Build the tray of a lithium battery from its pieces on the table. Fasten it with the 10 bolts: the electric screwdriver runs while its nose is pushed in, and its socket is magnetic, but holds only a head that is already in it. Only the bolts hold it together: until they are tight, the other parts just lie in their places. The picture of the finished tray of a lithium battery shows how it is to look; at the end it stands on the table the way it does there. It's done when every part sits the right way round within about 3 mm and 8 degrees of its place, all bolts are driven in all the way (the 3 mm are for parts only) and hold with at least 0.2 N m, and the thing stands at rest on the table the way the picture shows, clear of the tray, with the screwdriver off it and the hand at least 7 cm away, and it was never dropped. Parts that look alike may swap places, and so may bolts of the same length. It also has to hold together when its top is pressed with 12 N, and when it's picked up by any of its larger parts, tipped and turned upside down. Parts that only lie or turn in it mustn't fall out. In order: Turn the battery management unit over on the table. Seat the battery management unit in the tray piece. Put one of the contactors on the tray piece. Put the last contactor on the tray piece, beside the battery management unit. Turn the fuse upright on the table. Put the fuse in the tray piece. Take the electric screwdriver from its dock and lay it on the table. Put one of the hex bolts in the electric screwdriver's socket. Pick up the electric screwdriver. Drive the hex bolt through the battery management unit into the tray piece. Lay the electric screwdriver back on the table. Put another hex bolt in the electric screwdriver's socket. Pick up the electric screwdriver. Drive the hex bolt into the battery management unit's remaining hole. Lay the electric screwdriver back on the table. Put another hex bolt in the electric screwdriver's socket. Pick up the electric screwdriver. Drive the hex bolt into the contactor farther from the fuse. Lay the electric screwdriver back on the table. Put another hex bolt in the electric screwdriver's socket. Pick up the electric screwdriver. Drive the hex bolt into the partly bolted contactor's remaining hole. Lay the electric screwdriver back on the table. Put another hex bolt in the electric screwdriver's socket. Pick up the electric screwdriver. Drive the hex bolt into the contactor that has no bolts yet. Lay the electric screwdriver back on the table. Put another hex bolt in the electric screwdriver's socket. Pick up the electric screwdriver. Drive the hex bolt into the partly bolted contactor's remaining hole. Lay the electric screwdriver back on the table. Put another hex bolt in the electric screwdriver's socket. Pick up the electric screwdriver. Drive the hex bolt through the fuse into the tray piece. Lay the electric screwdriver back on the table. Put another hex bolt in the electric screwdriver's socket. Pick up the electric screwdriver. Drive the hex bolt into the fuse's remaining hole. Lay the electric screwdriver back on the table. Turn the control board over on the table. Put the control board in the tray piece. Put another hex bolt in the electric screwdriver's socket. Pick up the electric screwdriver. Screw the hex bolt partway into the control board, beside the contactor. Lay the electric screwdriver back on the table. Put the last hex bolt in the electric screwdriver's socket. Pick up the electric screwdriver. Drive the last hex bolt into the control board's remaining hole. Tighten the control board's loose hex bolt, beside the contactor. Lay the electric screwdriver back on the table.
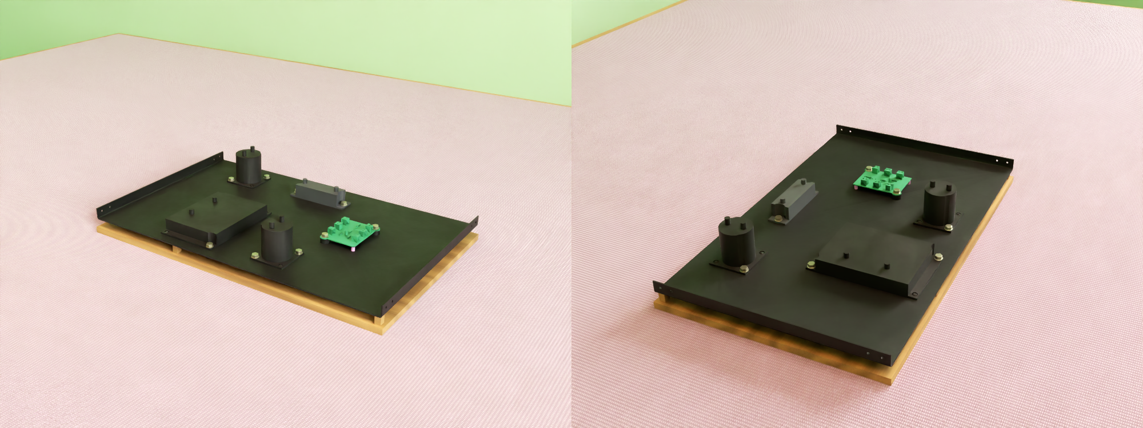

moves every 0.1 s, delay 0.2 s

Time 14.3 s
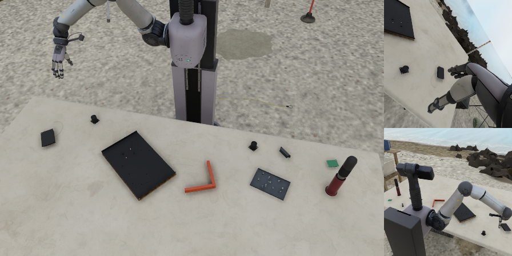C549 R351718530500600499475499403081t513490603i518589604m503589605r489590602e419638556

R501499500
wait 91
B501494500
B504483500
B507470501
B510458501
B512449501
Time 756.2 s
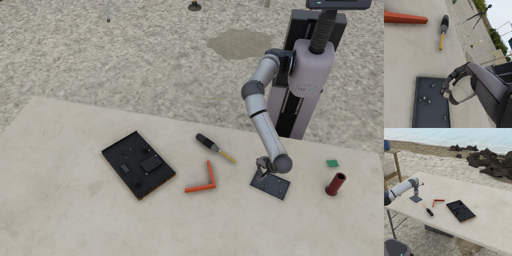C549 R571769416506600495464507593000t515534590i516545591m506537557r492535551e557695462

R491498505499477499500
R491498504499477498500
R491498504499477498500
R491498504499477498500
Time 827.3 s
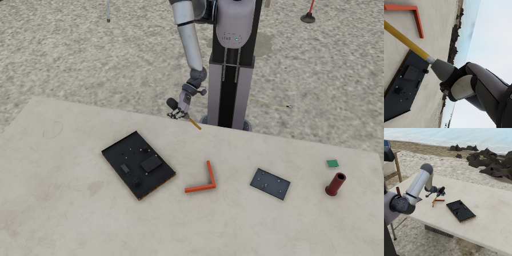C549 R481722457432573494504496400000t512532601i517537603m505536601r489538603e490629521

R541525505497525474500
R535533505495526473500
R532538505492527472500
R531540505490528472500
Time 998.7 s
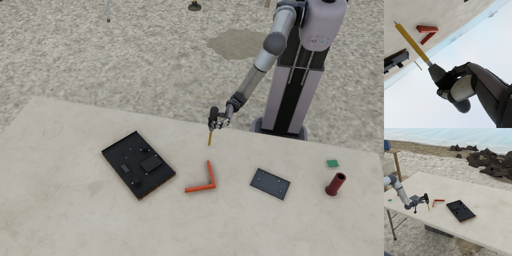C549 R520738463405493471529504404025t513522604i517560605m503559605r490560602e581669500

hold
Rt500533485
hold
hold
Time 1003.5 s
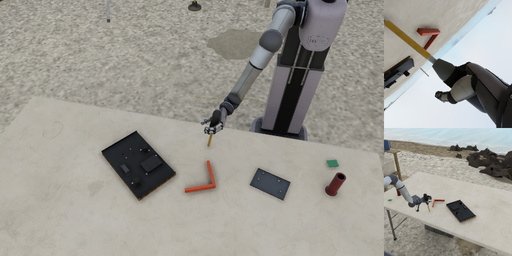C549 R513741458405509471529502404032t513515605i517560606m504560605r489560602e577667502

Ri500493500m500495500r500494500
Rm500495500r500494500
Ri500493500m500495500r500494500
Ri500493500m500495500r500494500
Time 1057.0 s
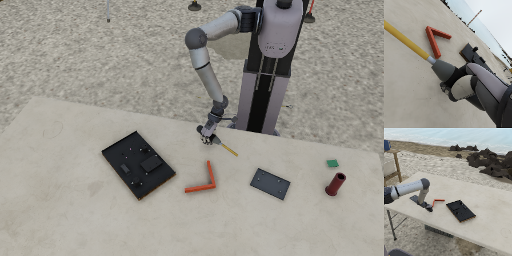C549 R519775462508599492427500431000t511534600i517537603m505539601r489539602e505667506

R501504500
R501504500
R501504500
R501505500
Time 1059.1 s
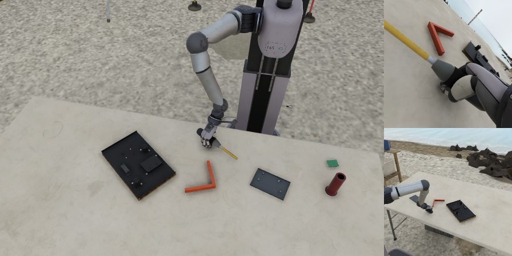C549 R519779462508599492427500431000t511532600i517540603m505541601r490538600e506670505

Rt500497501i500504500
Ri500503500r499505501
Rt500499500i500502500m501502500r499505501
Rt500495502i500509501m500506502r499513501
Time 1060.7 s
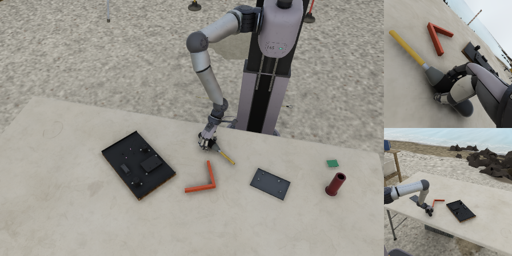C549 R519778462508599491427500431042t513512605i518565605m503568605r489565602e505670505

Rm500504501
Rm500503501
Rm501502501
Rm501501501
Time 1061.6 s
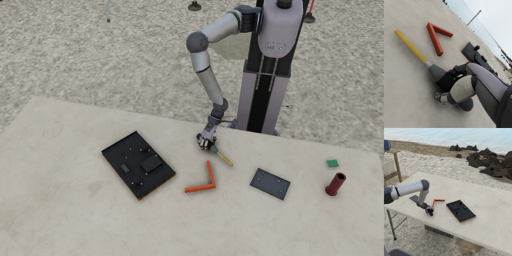C549 R519778462507599491427499432044t513512604i518566605m503570605r489567602e505670505

R502481500503499503500i500506500m500505500
R503474500505498505500m500501499
R504468499507497507500m500498499
R504470498507497507500
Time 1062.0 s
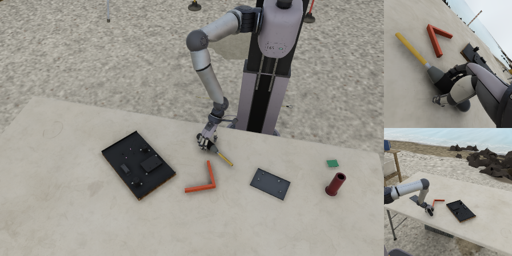C549 R519774462506600493428500431060t512504605i518575605m504578606r489575602e506664505

R503480499m500499500
hold
hold
hold
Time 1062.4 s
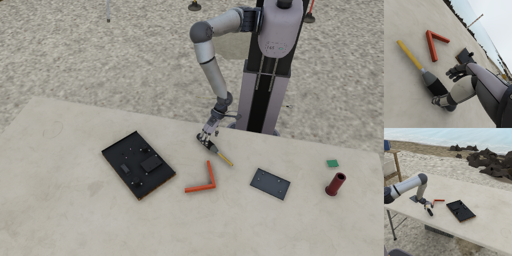C549 R520766462499600500430500429060t512503605i518576605m504576605r489576602e510657503

hold
hold
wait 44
B501500503
B505501511
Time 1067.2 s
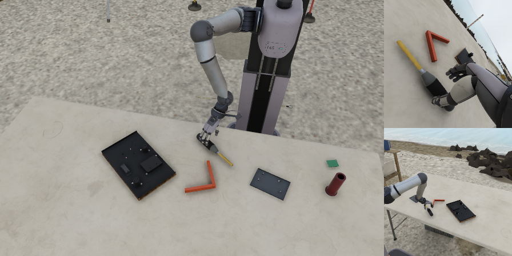C549 R520765462499600501430500429060t512503605i518576605m504576605r489576602e510656503

R501499500 B510503524
B515505536
B519506547
B523507557
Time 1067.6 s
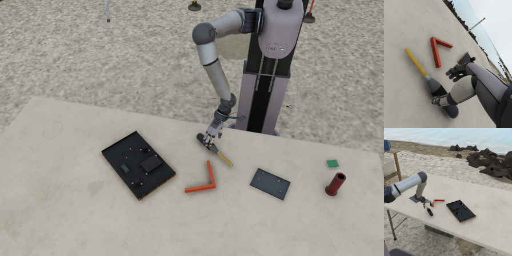C549 R525765455499600500434500425060t512503605i518576605m504576605r489576602e512656498

B526509564
B529510570
B530510574
B530510576
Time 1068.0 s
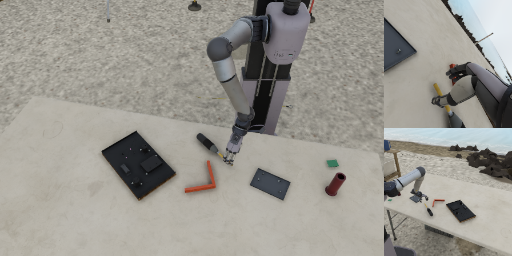C549 R550765429499600500450500413060t512503605i518576605m504576605r489576602e530656466

B530511575
B529510572
B527509566
B524508559
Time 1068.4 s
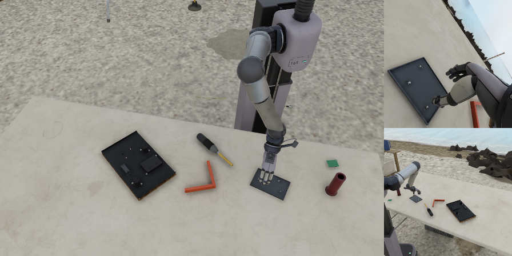C549 R584765407499600500472500404060t512503605i518576605m504576605r489576602e555656439

B521507551
B517505541
B512504529
B506502517
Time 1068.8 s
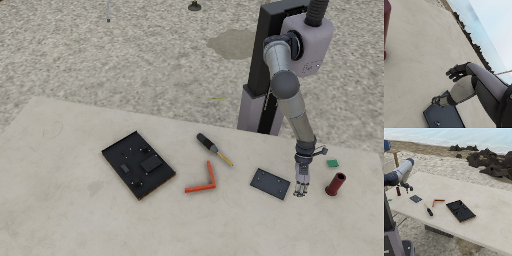C549 R609765397499600500487500401060t512503605i518576605m504576605r489576602e576656424

hold
hold
hold
hold
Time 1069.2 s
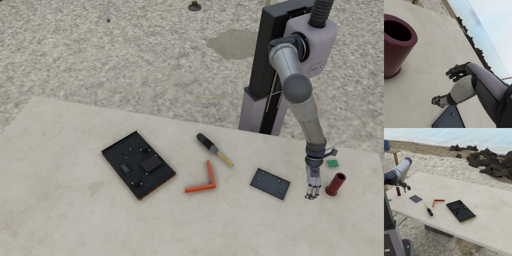C549 R614765396499600500490500400060t512503605i518576605m504576605r489576602e580656421

hold
hold
hold
hold
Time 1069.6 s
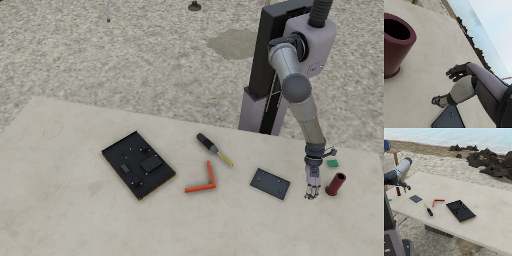C549 R614765396499600500490500400060t512503605i518576605m504576605r489576602e580656421

hold
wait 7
Rt500497500i499503500m500491498r500497500
Rt500493500i497508500m500477489r500483494
Rt500489499i496511499m501464470r501463478
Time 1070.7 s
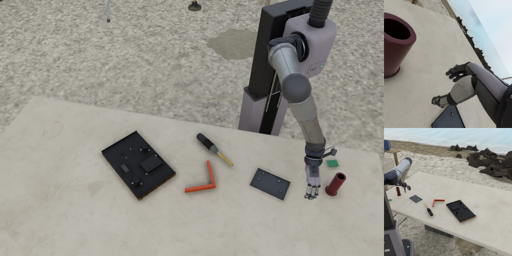C549 R614765396499600500490500400060t512503605i518576605m504574605r489575602e580656421

Rt500489498i496510498m501472465r502462459
Rt500493499m501485470r500478462
Rm501496484r500493478
Rr501499493
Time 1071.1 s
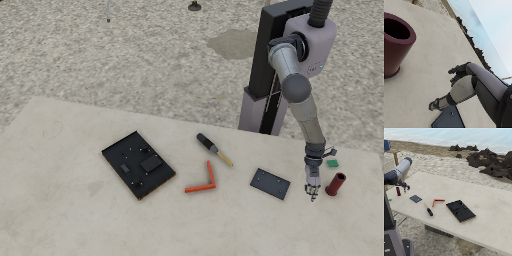C549 R614765396499600500490500400060t512491603i513588604m505538569r490534566e580656421

Rr501500496
hold
Rt500501500i500497501
R497500501500510500500t500508501i499489498r500500499
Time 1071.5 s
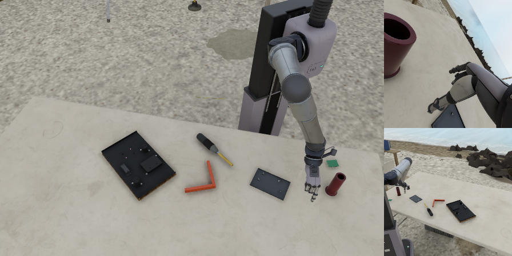C549 R614765396499600500490500400061t512490603i513589604m505537563r492534557e580656421

R493500502500525500500t500511497i500483490
R490501503500536500500t500514491i500485487
R488501503500542500500t500513487i501490490
R488502503500543501500t500510489i501490495
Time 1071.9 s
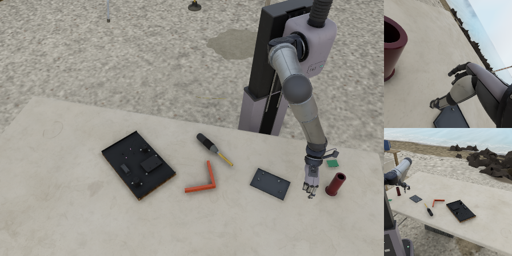C549 R612766396499600500468500405040t512501601i513571596m505537563r492534556e582657421

R487502503500543501500t501511494i501490499
R488502503500543501500t501510498i501488500
R488502503500543500500t501511499i501488500e500515498
R487502503500543500500t501509500i501495500
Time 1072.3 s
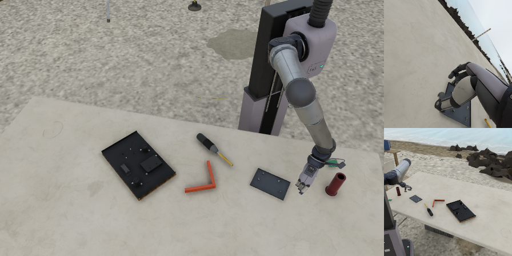C549 R609766397499600501429500429023t513513591i514561591m505537563r492534556e584660420

R486502503500544500500i501495500
R486501502500543501500t501505500
R486501502500543501500t500502500i500498500
R487501502500543500500t500503497i501492496m500500498r500500499
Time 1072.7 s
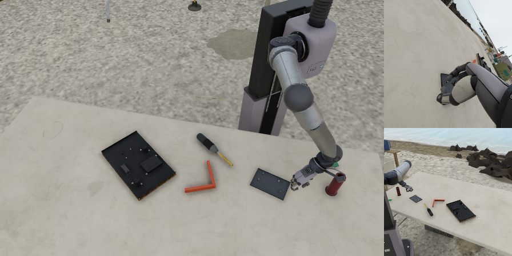C549 R604767398499600501402500480008t514524591i515552592m505537563r492534556e584666420

R487502502500543500500t501511494i503486492m500500497r500500497
R487502502500543500500t502518490i504481488
R488502502500543500500t502514493i502489493m500500497
R488502502500543500500t499497503i498509505m500500502r500500502
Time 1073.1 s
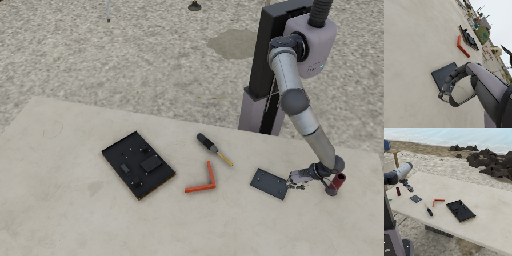C549 R600768398500600501405499532000t515532587i517541587m505537560r492534553e581671420

R488501502500543500500m500500502
R488501502500543500500
R488499502500543500500t500497502m500500501
R488500502500543500500
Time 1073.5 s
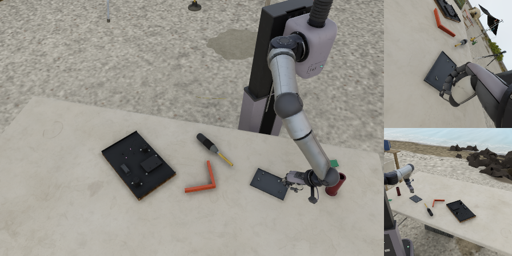C549 R596769397500600501434499575001t514530589i515549591m505537561r492534555e577675420

R487501502500543500500
R490501501500533500500
R494500501500519500500
hold
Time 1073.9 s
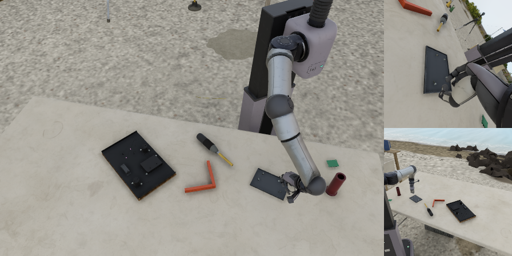C549 R592769397501600501477499597003t514528591i515550592m505537562r492534555e570678422

hold
hold
hold
hold
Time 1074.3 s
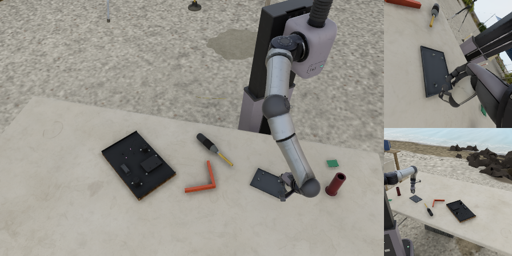C549 R591769397501600501483499599003t514528591i515550592m505537562r492534555e569678422

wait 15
R500505502500505500500
R499517504500514500500
R498526506500520500500
R499529507500520500500
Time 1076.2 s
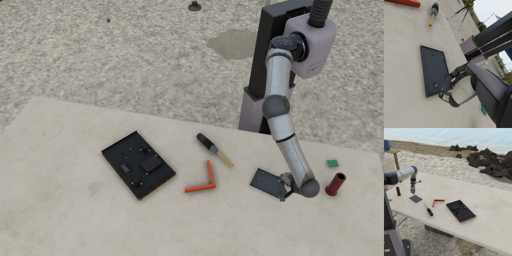C549 R591771397501600501489499599003t514528591i515550592m505537562r492534555e569680422

R500523506500515500500
R501513504
hold
hold
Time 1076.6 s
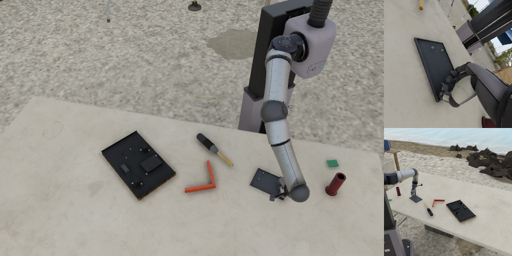C549 R591780399501600502508498600003t514528591i515550592m505537562r492534555e569685423

R500500501500501500500
hold
hold
hold
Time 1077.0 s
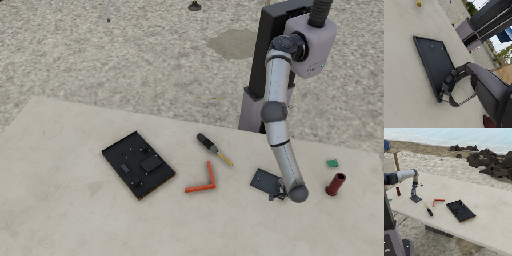C549 R591780399501600502510498600003t514528591i515550592m505537562r492534555e569686423

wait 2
R500501501
R500503501
R500504501
R501504501
R500505501
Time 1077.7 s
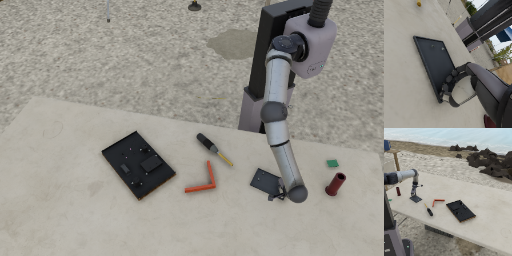C549 R591781399501600502510498599003t514528591i515550592m505537562r492534555e570687423

R501499501
hold
hold
hold
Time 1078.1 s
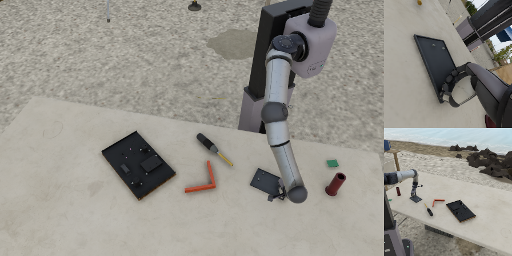C549 R591782399501600501510498600002t514528590i515550591m505537562r492534555e570687423

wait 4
R500500501
R500501501t500502500i500499500
Rt501505499i501497499m500500499r500500499
Rt501507497i501495497m500500497r500500497
Rt501507497i501494497
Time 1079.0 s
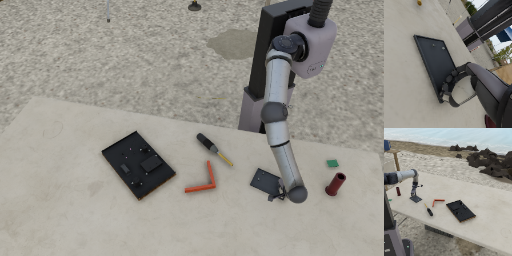C549 R591782399501600502510498600001t514529590i515550591m505537562r492534555e570687423

Rm500500497
Rm500500497r500500498
Rr500500498
Rt500503499i501496499m500500497r500500498
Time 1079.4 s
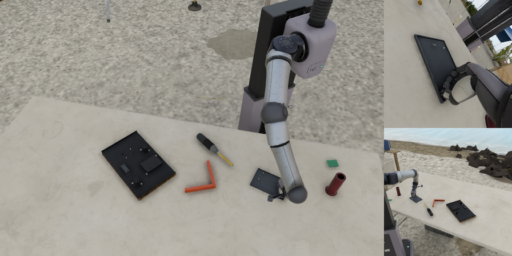C549 R591782399501600502510498600000t515534589i516546590m506537558r492534552e570687423

Rr500500498
Rt500504499m500500498r500500498
Ri500496498m500500498r500501498
Rt500505498r500501498
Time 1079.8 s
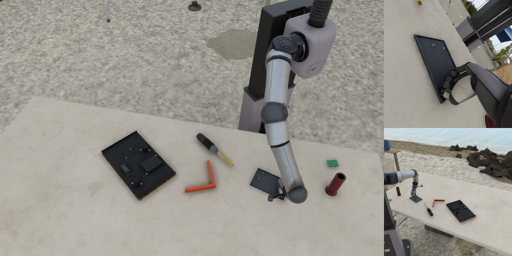C549 R591782399501600502510498600000t515534589i516546590m506537555r492534550e570687423

Ri500495498m500501498
Ri501495498r500501499
Rr500501499
hold
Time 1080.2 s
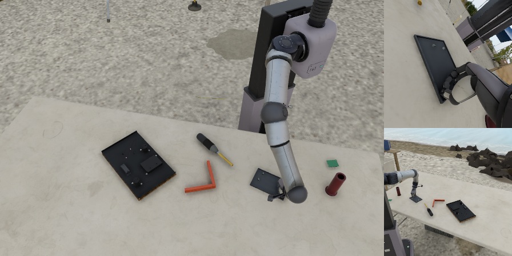C549 R591782399501600502510498600000t515535589i516546591m506537553r492535548e570687423

hold
Rt500504498i500496498
R500499500t500503499i500497499
R500497500t500502499i500498499m500500501
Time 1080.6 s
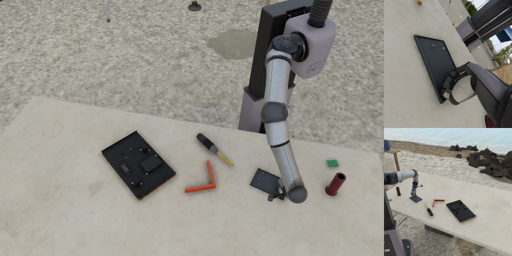C549 R591782399501600502510498600000t515535590i516545591m506538553r492536547e570687423

R500496500r500500501
R500493501t500501499m500500502
R501490501r500499502
R501487501i500499499m500499502r500499502
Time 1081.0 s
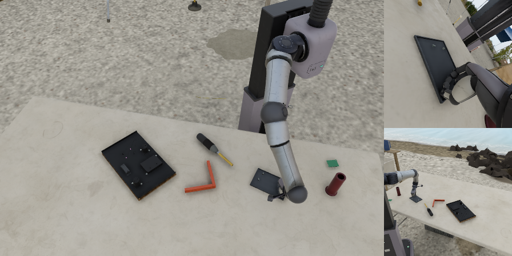C549 R590781399501600502510498600000t515534590i516546591m506538553r492536547e569686423

R500484501
R499481501m500500502
R499479501t500501500r500500501
R500480501
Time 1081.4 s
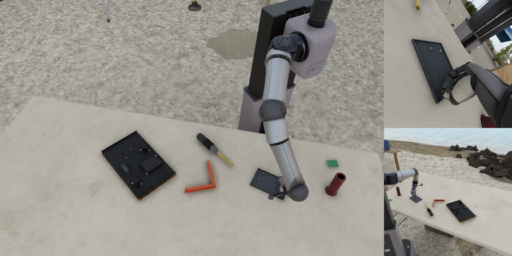C549 R590777399501600501510498600000t515534589i516546591m506537555r492535549e566682423

R500481501m500500501
R501485501
R501489501
R501493501
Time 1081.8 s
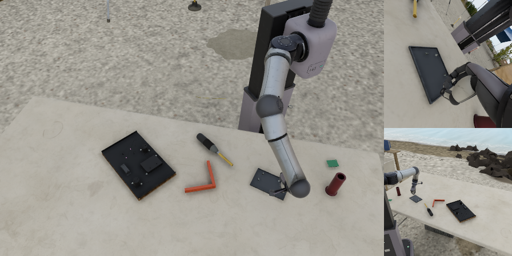C549 R590770399501600501510498600000t515534590i516546591m506537557r492535550e563678424

Rr500500501
hold
hold
R501499501
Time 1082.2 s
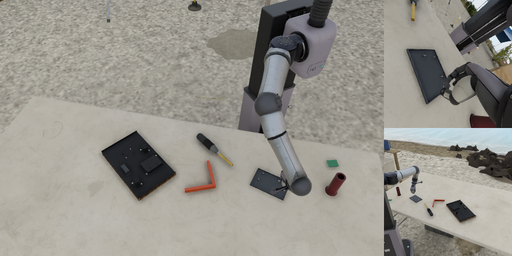C549 R590768399501600502510498600000t515534590i516546591m506537557r492535551e563677424

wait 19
Rt501501500
hold
hold
hold
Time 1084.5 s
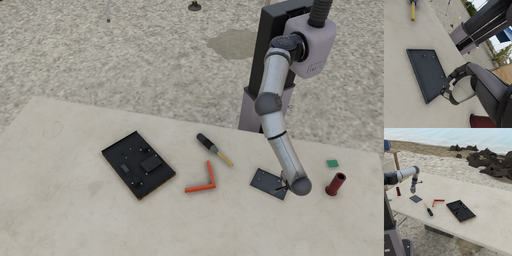C549 R590768399501600502510498600000t515534590i516546591m506537557r492535551e563677424

hold
hold
hold
hold
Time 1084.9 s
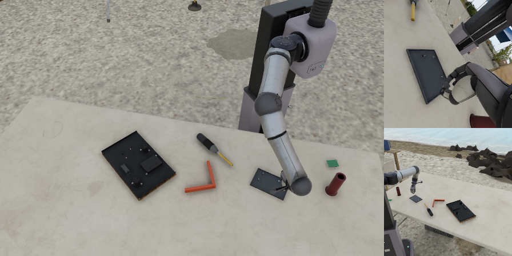C549 R590768399501600502510498600000t516534590i516546591m506537557r492535551e563677424

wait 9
Rt499501499
hold
hold
Rt500501499
hold
